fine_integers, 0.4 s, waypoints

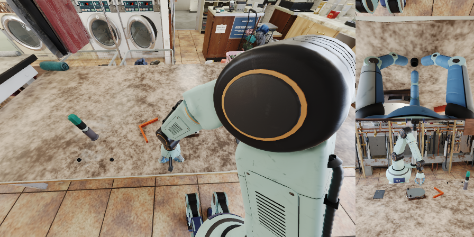R 289 230 10, -1 0 -100, 50 87 0, 32, tips 0 -24 132, 20 11 132, -21 12 132. Base. Camera 57 207 639, 62 -3 -78, -4 -100 0
28852,22974,1015,-8139,-30287,20,3157,0,-2417,13242,2022,1139,13232,-2073,1205,13231,0,0,0

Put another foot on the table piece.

28792,22873,-159,-8141,-30285,21,3167,0,-2421,13235,2078,1118,13250,-2001,1128,13232,0,0,0
